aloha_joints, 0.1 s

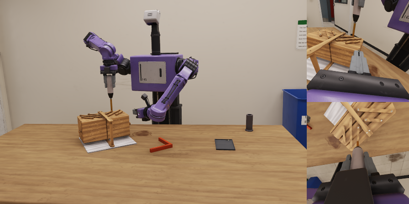R joints 147 37 48 114 -24 -90 66, 427 -149 1067, 1 0 -100, 26 -96 1, 35. L joints 98 18 33 59 67 -111 87, 512 59 939, -49 -86 -15, -87 50 0, 2. Torso joints 730. Base. Camera 1859 765 1324, -89 -39 -21, -40 92 -4
[1.717, 0.308, 0.579, 1.031, 1.164, -1.935, 1.518, 0.02, 2.573, 0.646, 0.845, 1.988, -0.413, -1.568, 1.152, 0.38, 0.730, 0.000, 0.000, 0.000]

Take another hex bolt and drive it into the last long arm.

[1.717, 0.307, 0.579, 1.029, 1.164, -1.936, 1.519, 0.00, 2.586, 0.648, 0.846, 1.983, -0.394, -1.584, 1.151, 0.01, 0.730, 0.000, 0.000, 0.000]
